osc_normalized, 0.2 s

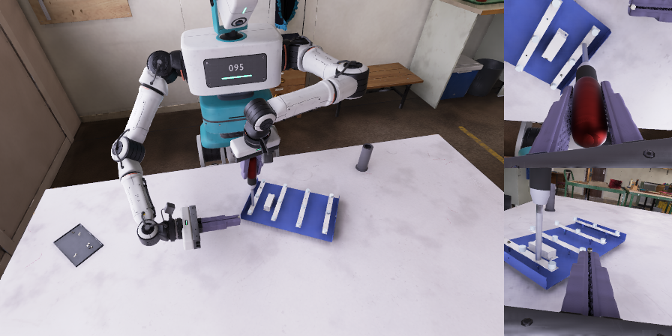R 490 -70 81, -9 99 -14, 100 9 0, 2. L 398 -3 191, -27 -8 -96, 27 -96 0, 35. Base. Camera 1037 -87 801, -73 10 -68, 17 98 -4

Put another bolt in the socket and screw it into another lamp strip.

[0.000, 0.000, 0.000, 0.000, 0.000, 0.000, 1.00, -0.006, 0.000, 0.009, 0.000, 0.000, 0.000, 0.62, 0.000, 0.000, 0.000]
